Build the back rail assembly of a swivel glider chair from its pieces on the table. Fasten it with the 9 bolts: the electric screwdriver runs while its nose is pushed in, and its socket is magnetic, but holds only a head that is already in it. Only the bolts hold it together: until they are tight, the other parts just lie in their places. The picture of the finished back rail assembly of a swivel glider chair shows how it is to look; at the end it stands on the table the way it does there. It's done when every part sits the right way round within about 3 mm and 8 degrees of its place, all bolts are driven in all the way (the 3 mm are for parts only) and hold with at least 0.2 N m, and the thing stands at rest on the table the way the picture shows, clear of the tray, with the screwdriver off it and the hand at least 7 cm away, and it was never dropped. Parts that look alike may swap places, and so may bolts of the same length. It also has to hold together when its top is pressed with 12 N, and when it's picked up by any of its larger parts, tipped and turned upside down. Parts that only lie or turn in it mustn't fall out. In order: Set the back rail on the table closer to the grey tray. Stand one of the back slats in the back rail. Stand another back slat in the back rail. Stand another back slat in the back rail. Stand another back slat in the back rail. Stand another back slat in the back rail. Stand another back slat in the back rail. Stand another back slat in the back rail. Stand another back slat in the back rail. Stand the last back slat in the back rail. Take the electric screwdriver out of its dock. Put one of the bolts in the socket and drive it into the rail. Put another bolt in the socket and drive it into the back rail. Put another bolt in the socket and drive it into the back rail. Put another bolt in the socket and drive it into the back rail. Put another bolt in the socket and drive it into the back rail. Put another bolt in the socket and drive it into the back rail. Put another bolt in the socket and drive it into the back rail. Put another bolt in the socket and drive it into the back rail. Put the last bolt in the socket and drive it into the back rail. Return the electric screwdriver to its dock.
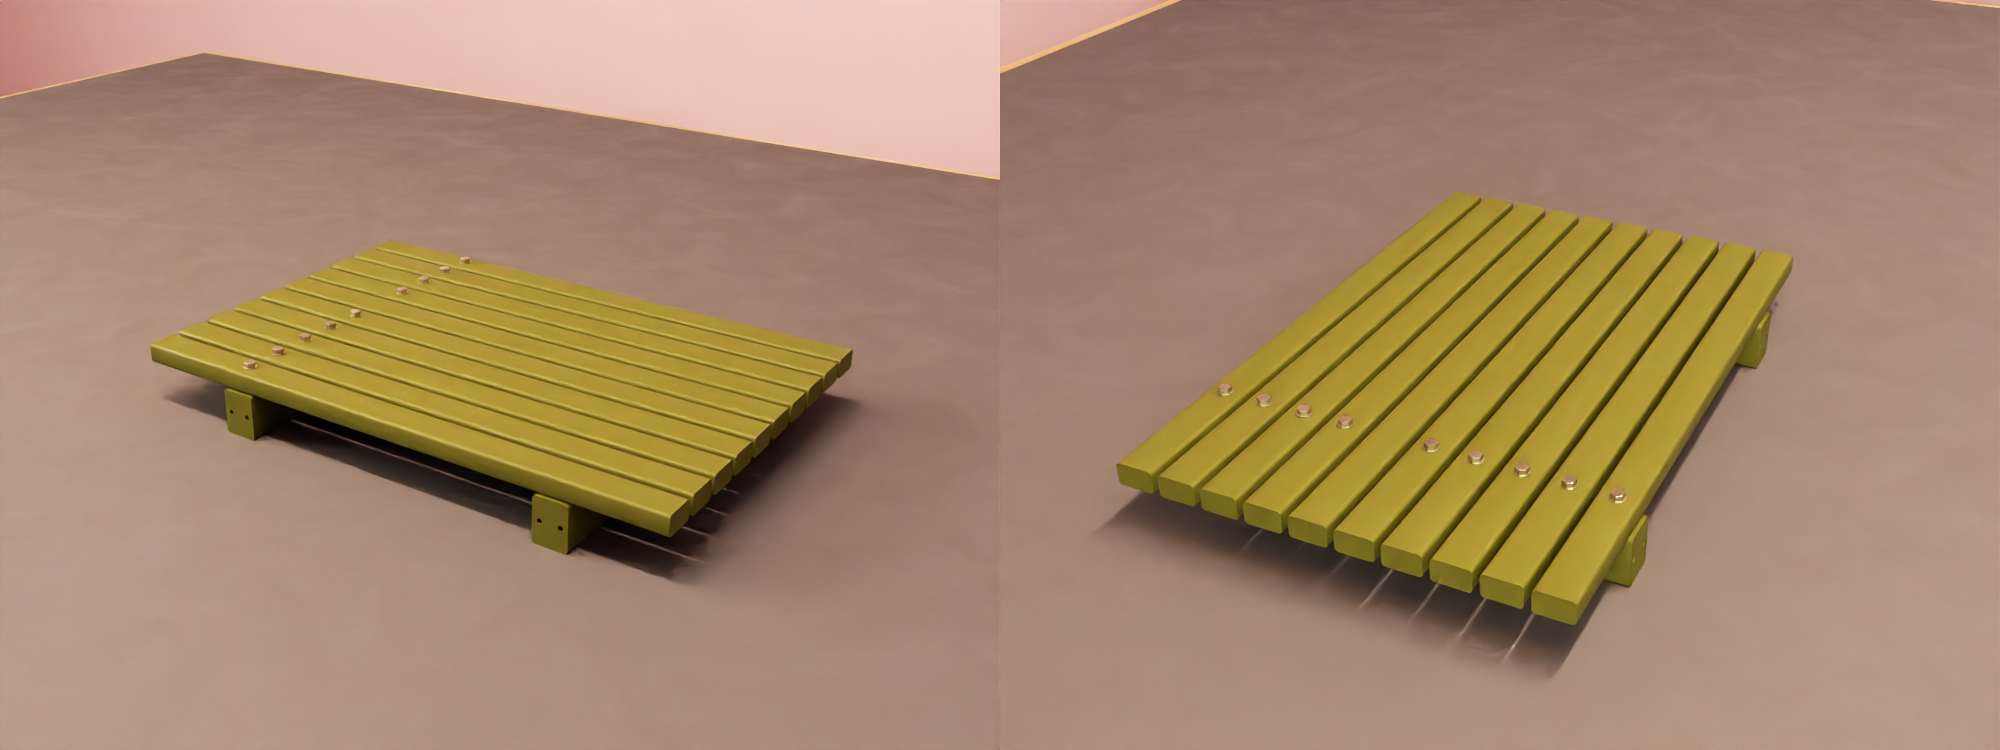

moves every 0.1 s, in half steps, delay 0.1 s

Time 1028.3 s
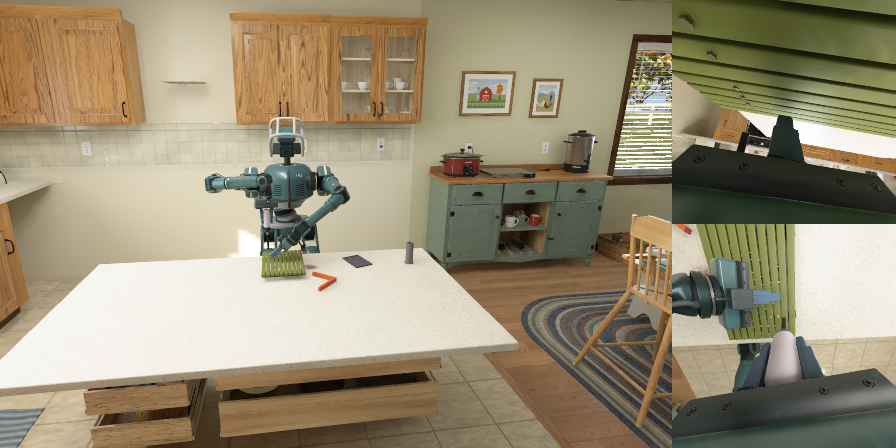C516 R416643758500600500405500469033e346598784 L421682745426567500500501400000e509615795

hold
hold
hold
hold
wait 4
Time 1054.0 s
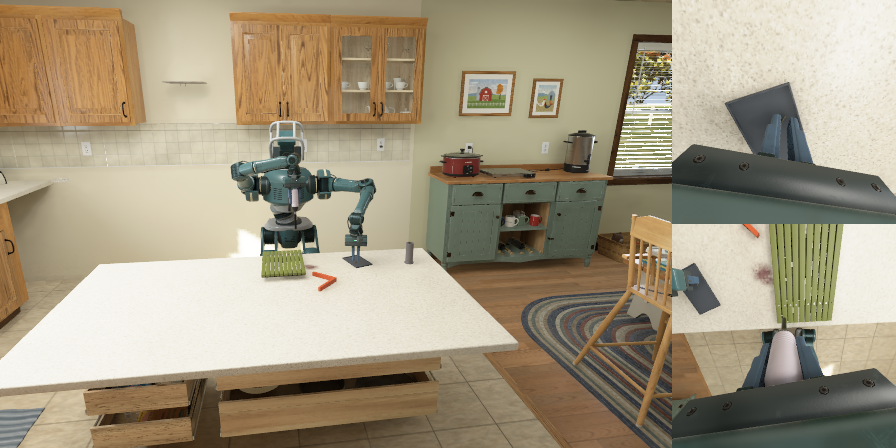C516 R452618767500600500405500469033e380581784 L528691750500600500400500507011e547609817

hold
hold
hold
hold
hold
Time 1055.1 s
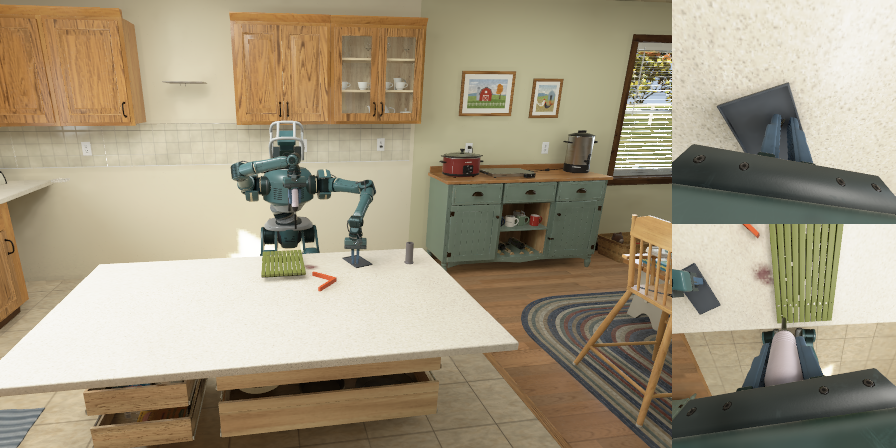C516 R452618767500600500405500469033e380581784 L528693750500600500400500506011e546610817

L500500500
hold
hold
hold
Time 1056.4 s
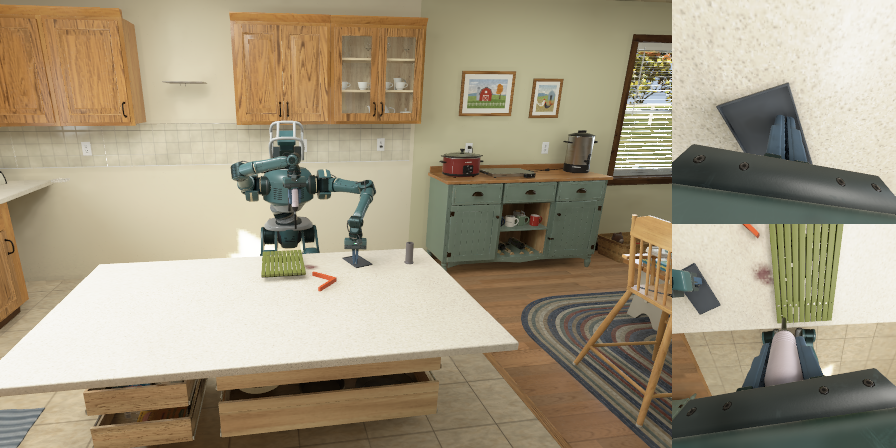C516 R452618767500600500405500469033e380581784 L528693750500600500400500506002e546610817

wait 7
L500494500
L500480500
L491466500497494503500
L476460505496482511500
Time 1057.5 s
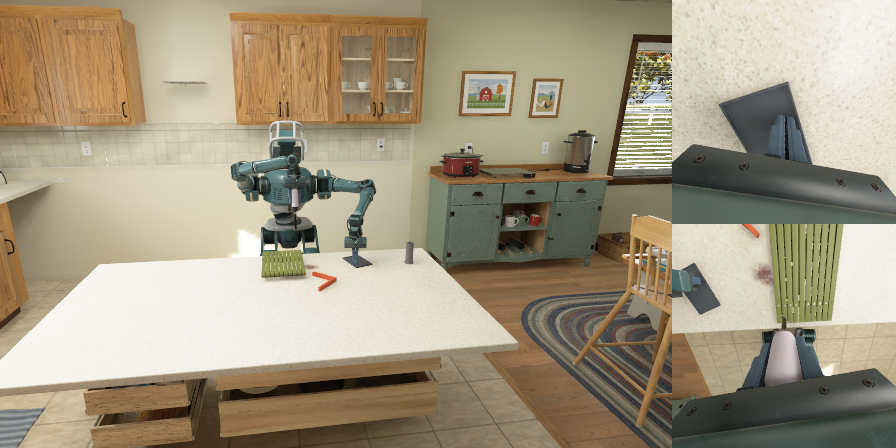C516 R452618767500600500405500469033e380581784 L527689750499600500400499505002e547609818

L457462511495468522500
L437470516493454534500
L426478521493444543500
L421480521497440547500
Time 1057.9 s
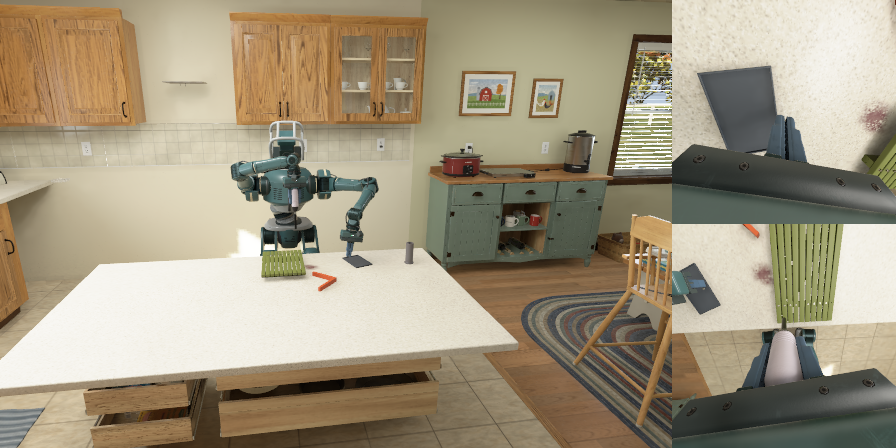C516 R452618767500600500405500469033e380582784 L515683753479597492406477475002e553608825

L421480521501440550500e526508539
L422480518505444550500
L422478516511446552500
L422476516514448555500
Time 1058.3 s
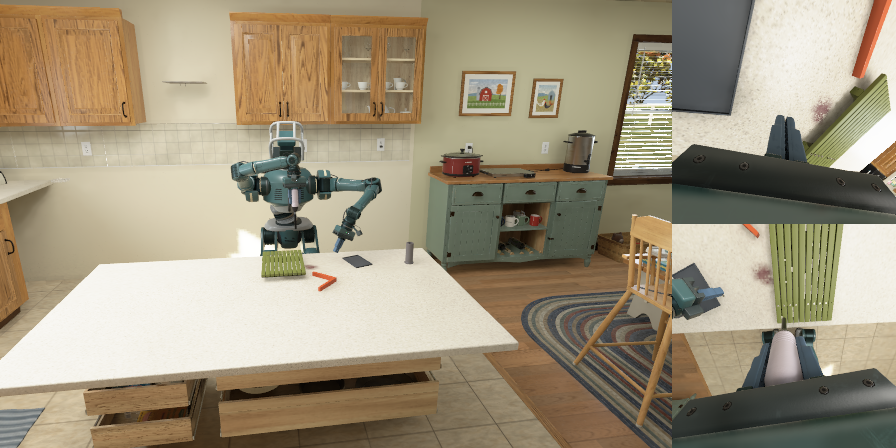C516 R452618767500600500405500469033e380582784 L498678757451585480438450439002e558610832

L421476519517450556500
L422476518520454557500
L422474518525458559500
L427474518527462560500
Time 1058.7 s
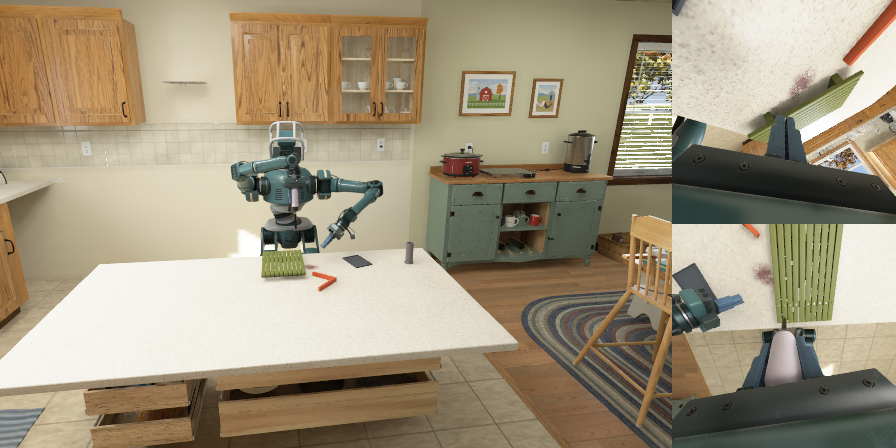C516 R452618767500600500405500469033e380582784 L482673760429563470486446417002e560616837

L428474520530466561500
L426474521533470562500
L427472518533476562500
L427474518534480564500
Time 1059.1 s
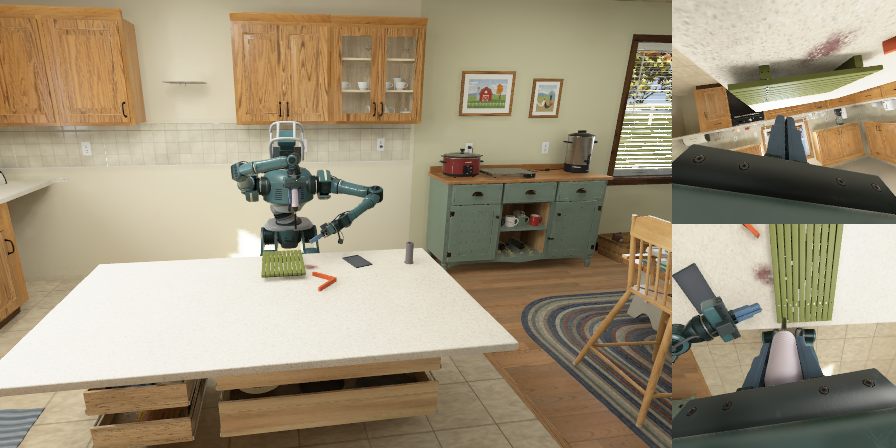C516 R452618767500600500405500469033e380582784 L466668764414535464526470408002e560626839

L434476515532484556500
L441480510524490544500
L451486503516496530500
L463496497
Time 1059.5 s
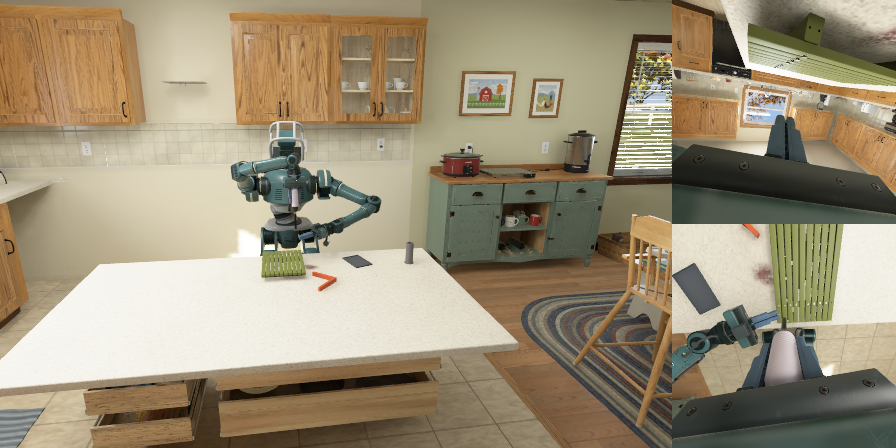C516 R452618767500600500405500469033e380582784 L453663766409513461539499408002e556640838

L477500493502500504500
Le495494489
hold
hold
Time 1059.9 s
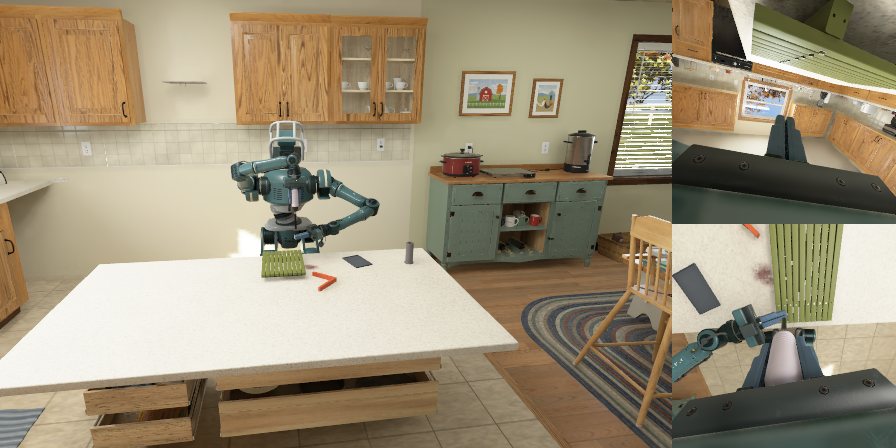C516 R452618767500600500405500469033e380581784 L450663766408511461539500408002e555640836

hold
hold
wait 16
R500502500
R497514497
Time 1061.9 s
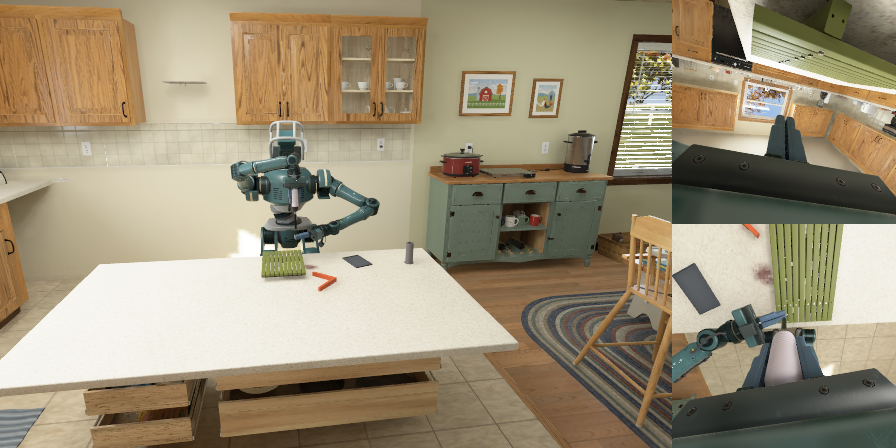C516 R452618767500600500405500469033e380581783 L450664766408512461539500408002e555640836

R493526494
R495528494
R498524496
R501518497
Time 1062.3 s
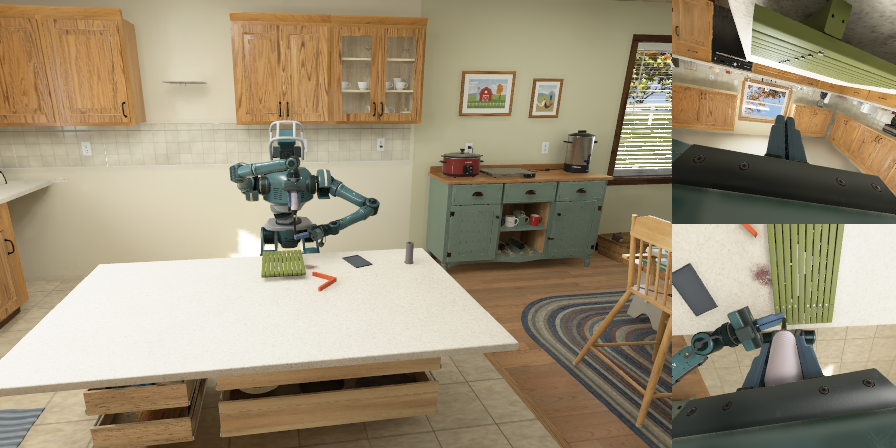C516 R451623766500600500405500469033e379584782 L450664766408512461539500408002e555640836

R502516499
R500512500
R498512501
R498514501
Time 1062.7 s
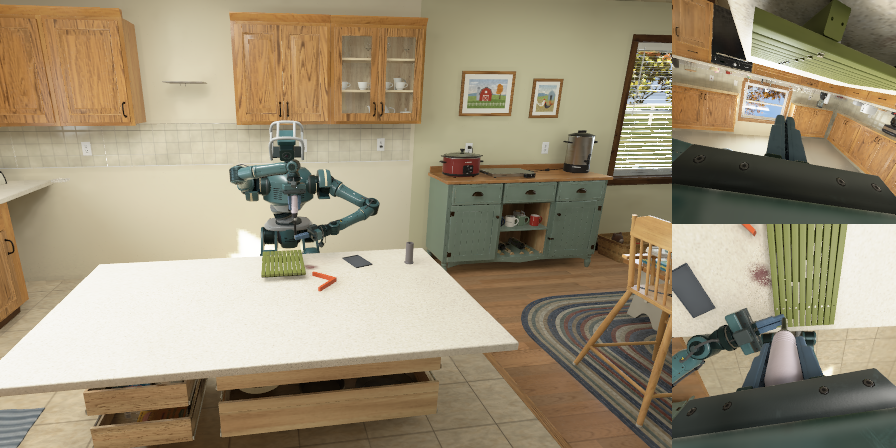C516 R451626765500600500405500469033e378586782 L450664766409512461539500408002e555640836

R498514501
hold
hold
hold
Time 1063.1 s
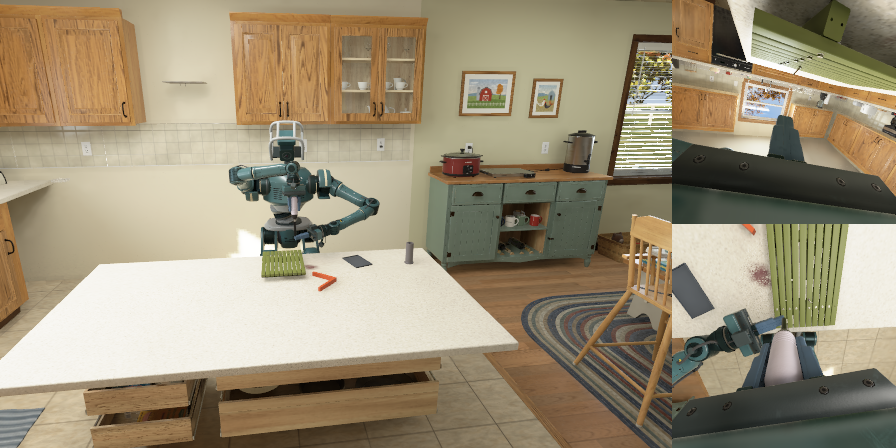C516 R451628765501600499405500469033e378586781 L450664766409512461539500408000e555640836

R500498500500500500500 L500500500500500500500
hold
hold
hold
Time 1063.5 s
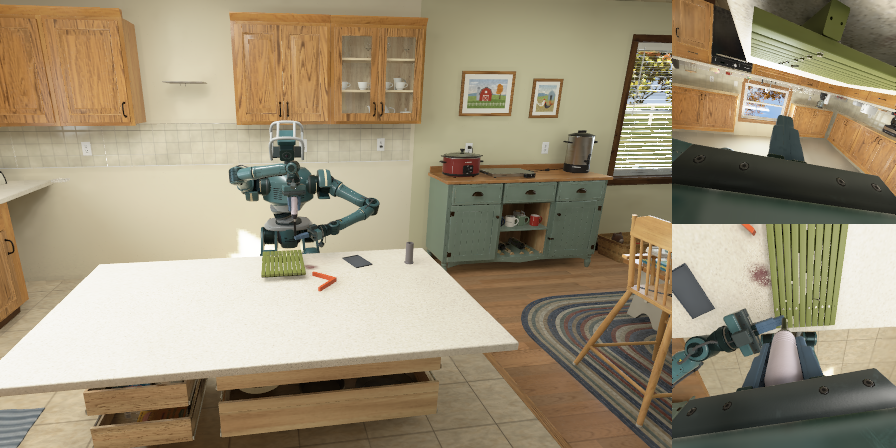C516 R451627765501600500405500469033e378586781 L450664765409513462539500408000e555640836

hold
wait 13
R500494500
R498484501
R498470501
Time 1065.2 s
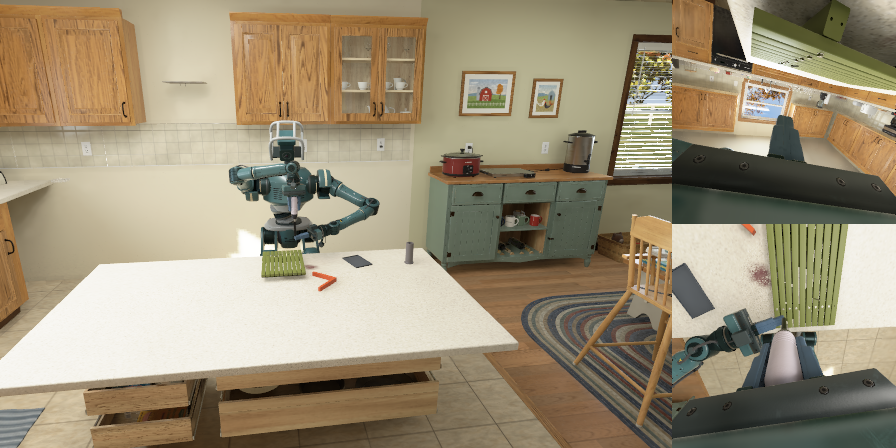C516 R451626765500600500405500469033e378586782 L450664766409512461539500408000e555640836

R499460503
R500460504
R502470508501500502500
R503482507
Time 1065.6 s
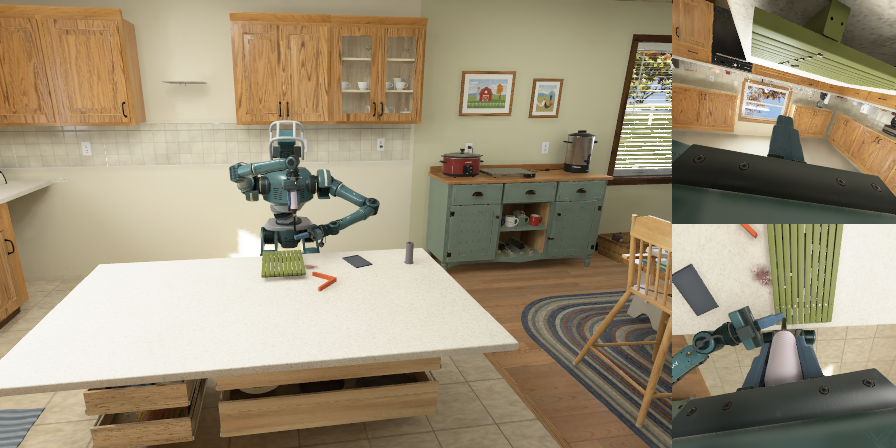C516 R451619766500600500405500469033e379582783 L450664766409512461539500408000e555640836

hold
R500498500
hold
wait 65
R493498499
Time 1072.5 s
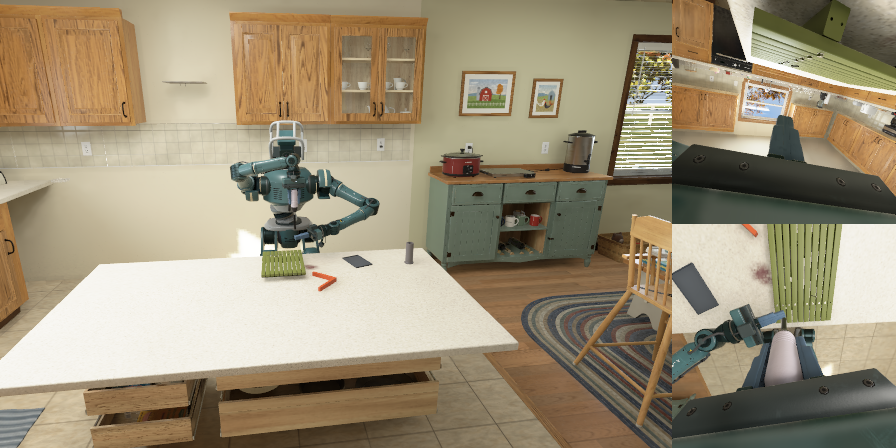C516 R451619767500600500405500469033e380582783 L450664766409512461539500408000e555640836

R479498497
R455498492 L500500500499500498514
R429496489e430484510 L499500498500500496511
R410496486 L490502493500502487500
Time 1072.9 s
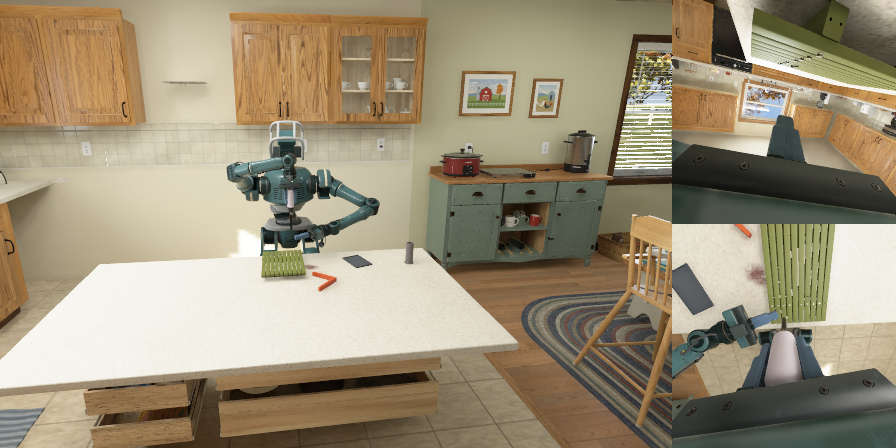C516 R442619765500600500405500469033e371582784 L450664765409514461539500408008e555639836

R399494487 L482504489501502473500
R405498489e417508516 L475506483502504462500e484398431
R422500492 L475506483502506457500
R436498494 L476506482502506457500
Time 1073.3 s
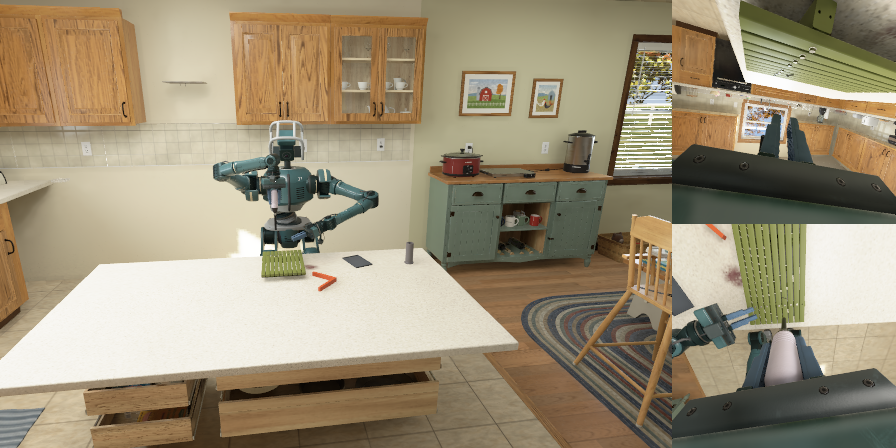C516 R421619763500600500405500469033e354582787 L445666762415539465534491406011e551620822

R440498494 L480508481503506454500e428352429
R423498491 L477510478505510443500
R405498489e429500537 L472512473506514431500
R395498487 L472520473510518425500e319360455
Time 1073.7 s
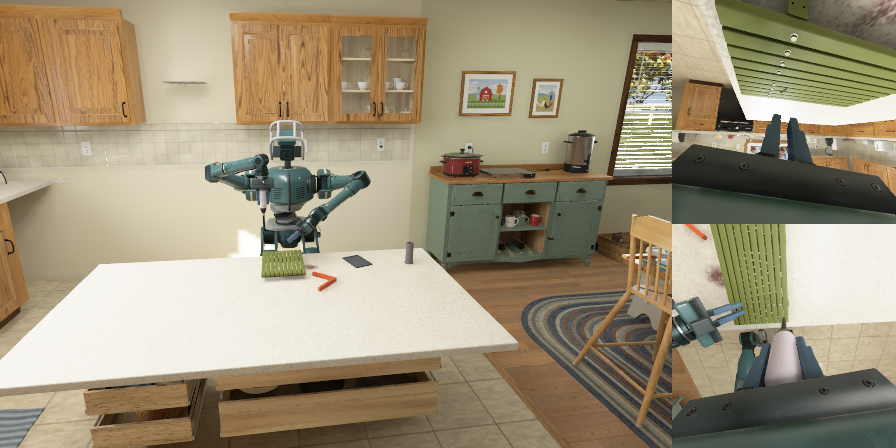C516 R406619761500600500405500469033e341584792 L440668758432568472522483404011e528587808

R398496487e431510542 L472528478512520426500
R398496485 L472532482515524427500
R398496483 L468532488517526431500e360512472
R398498485 L473528493516522440500e399544471
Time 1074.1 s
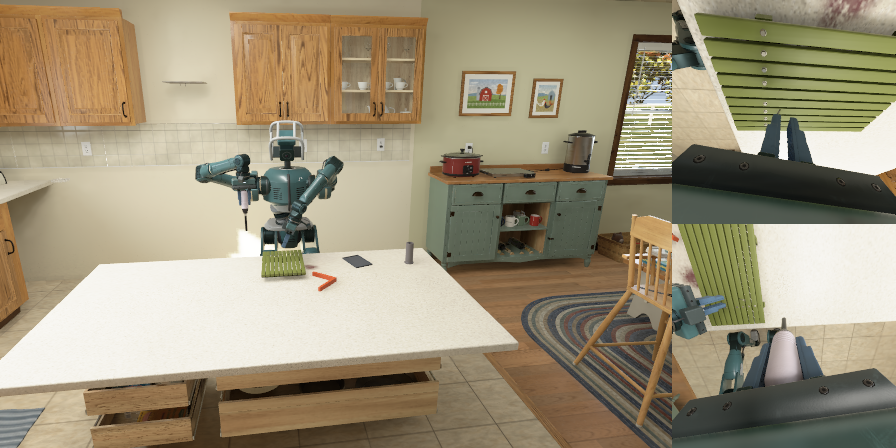C516 R384618758500600500405500469033e327588800 L434674753473596489497488401011e494578802

R401500486 L482524495516518453500e425556475
R412500490498498501500 L488518497511514466500e443548482
R427500494 L489512501508510479500
R449498495 L496504500504504489500
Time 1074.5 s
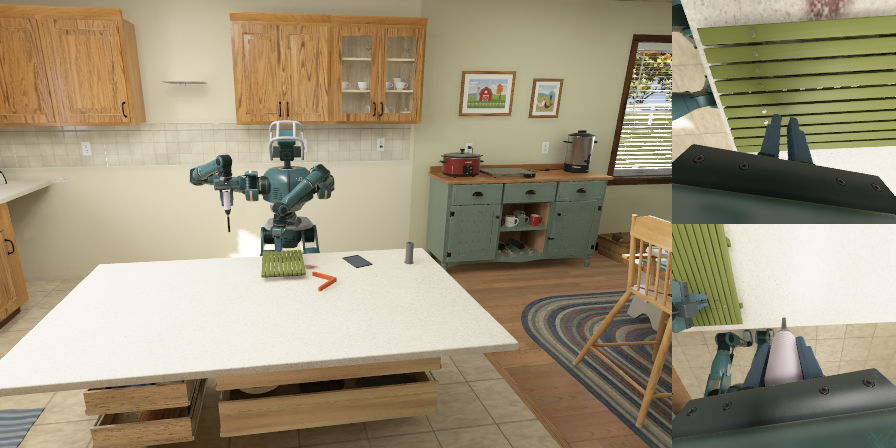C516 R365619755500600500405500468033e319592807 L431678753499600500484499401011e481588798

R468498497 L500502500
R484498499
hold
hold
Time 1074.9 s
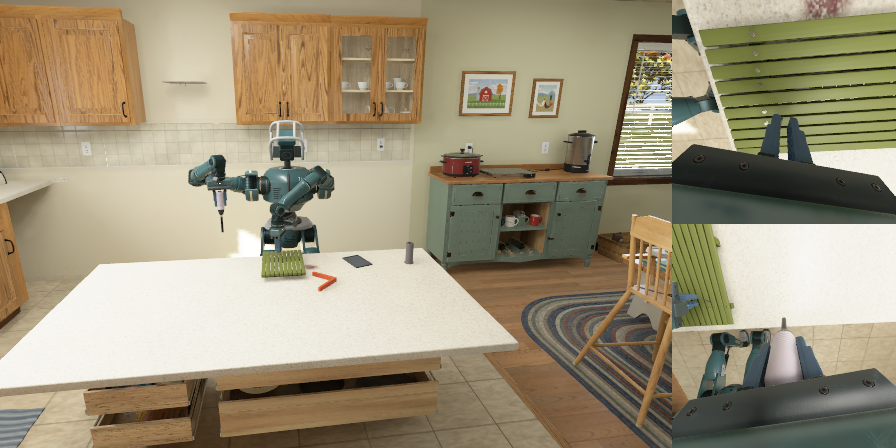C516 R361619755500600500405499468033e317593809 L431678752500600500484500401011e480588798

hold
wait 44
L496504502500502500500e503510497
L490510502
L486518502500504500500e498524492
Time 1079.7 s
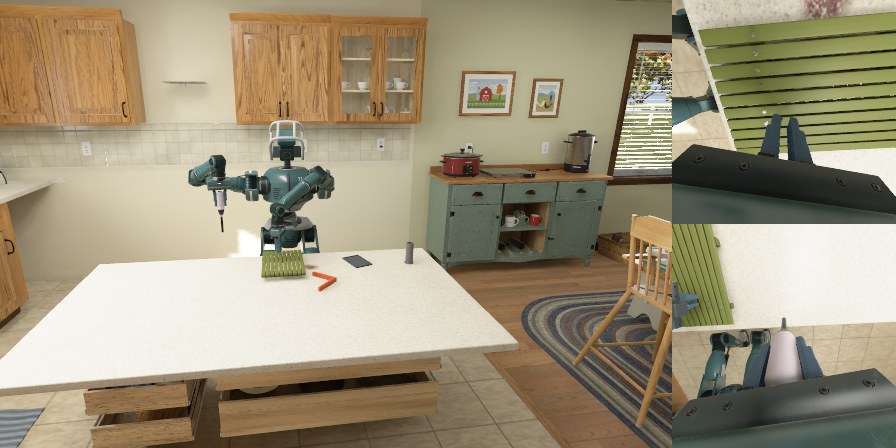C516 R361619755500600500405500468033e317593809 L431678753500600500483500401011e480590797

L484524503500506500500e499532489
L489524505
L493518503500502500500e504524494
L496510502
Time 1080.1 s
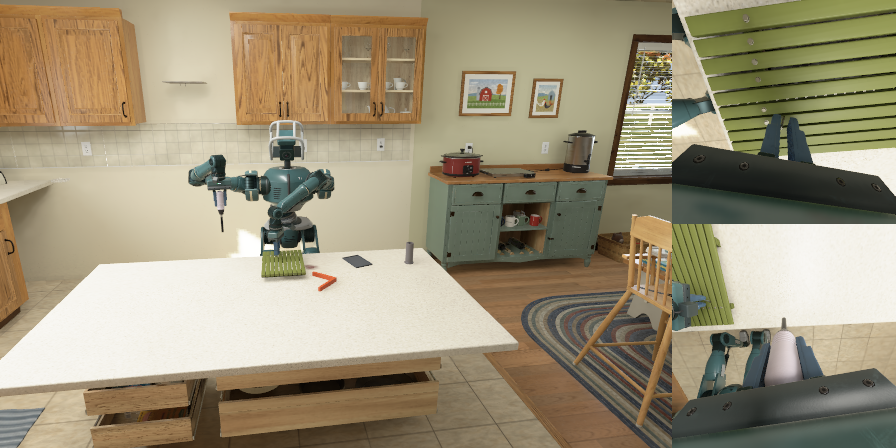C516 R361619755500600500405500468033e317593809 L428683753500600500481500402011e480595795

L500504500
hold
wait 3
L500500500
L500502500e505508498
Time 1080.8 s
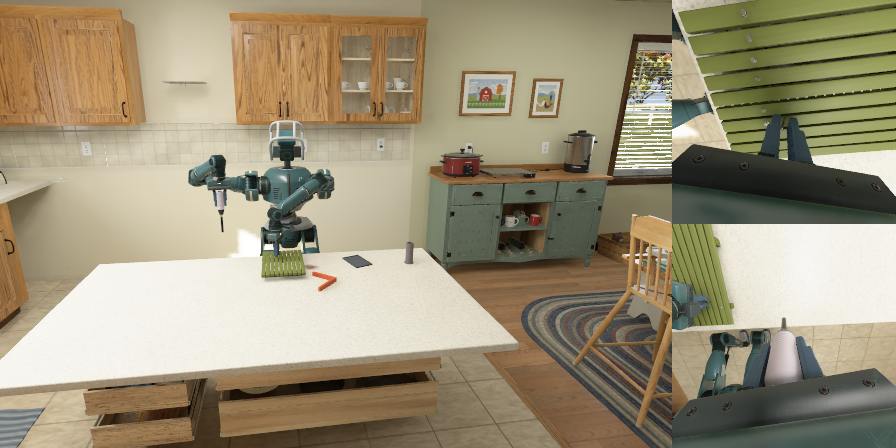C516 R361619755500600500405500468033e317593809 L428684753500600500480500402011e481596795

L500504500
L500506500e507514497
hold
L503506501e509514496
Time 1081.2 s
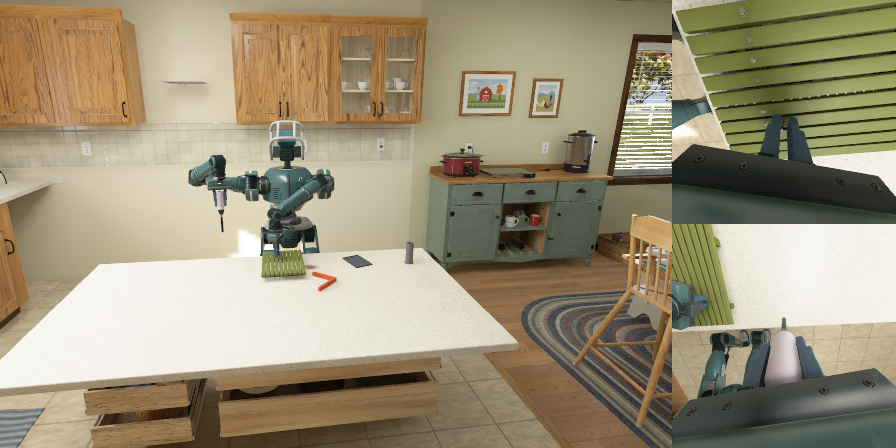C516 R361619755500600500405500468033e317593809 L428685753500600500480500402011e482599795

L501504502
L501506502e507514497
L500506500
L500500500
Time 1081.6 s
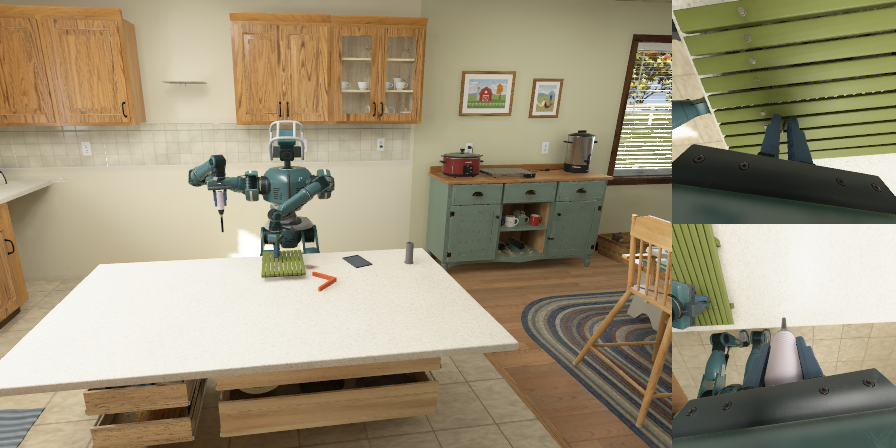C516 R361619755500600500405499468033e317593809 L428685753500600500480500402011e483601794

hold
hold
hold
hold
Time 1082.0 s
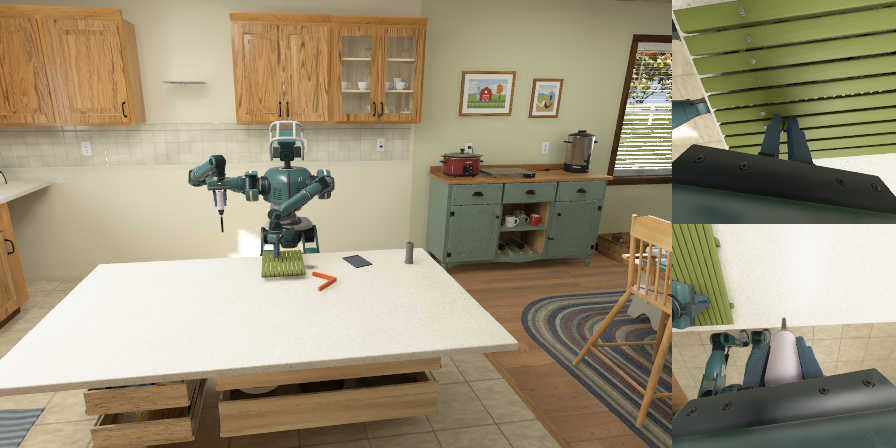C516 R361619755500600500405500468033e317593809 L428685753500600500480500402011e483601794

hold
hold
hold
hold
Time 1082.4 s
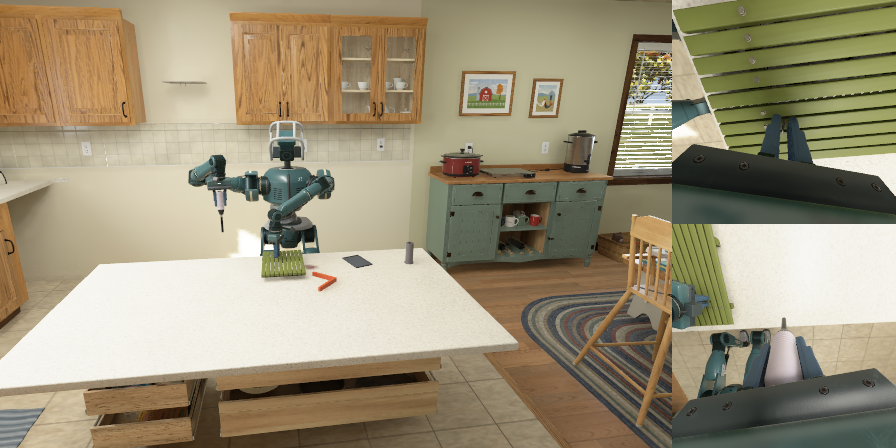C516 R361619755500600500405500468033e317593809 L428685753500600500480500402011e483601794

hold
L500500500500500500489
hold
hold
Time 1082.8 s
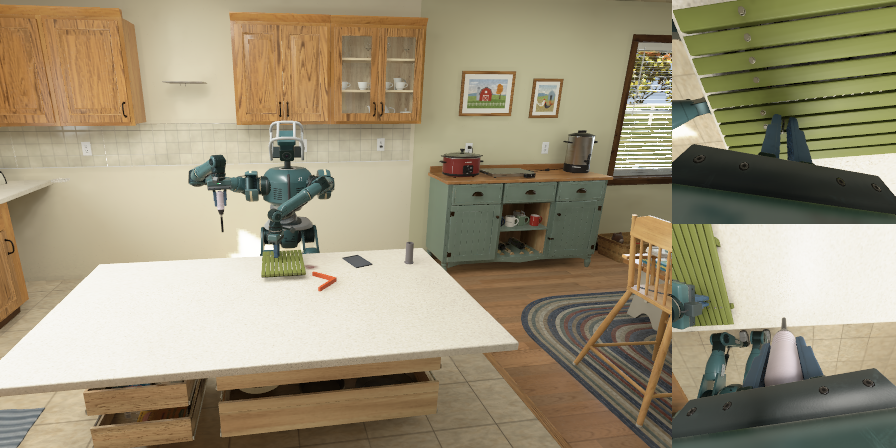C516 R361619755500600500405500468033e317593809 L428685753500600500480500402003e483601794

hold
hold
hold
hold
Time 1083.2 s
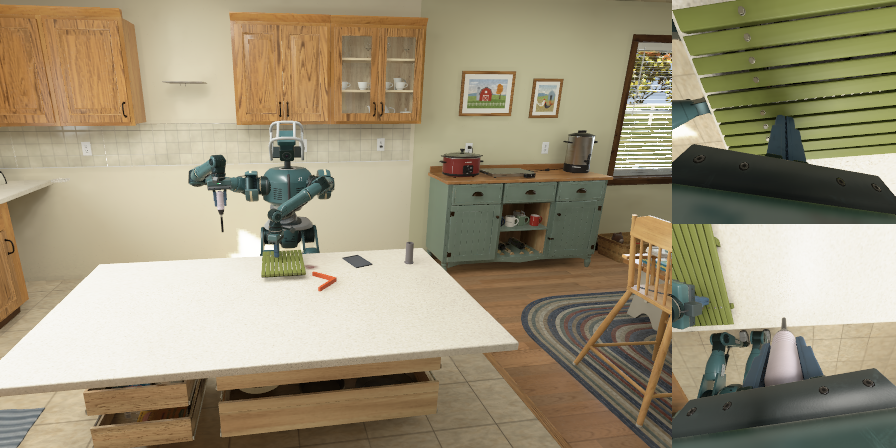C516 R361619755500600500405500468033e317593809 L428685753500600500480500402001e483601794

hold
hold
hold
hold
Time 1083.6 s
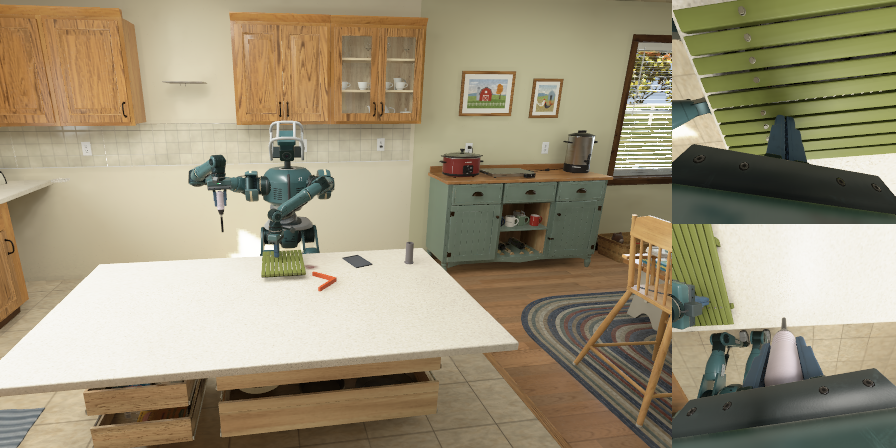C516 R361619755500600500405500468033e317593809 L428685753500600500480500402002e483601794

hold
hold
L500496500
L500490500
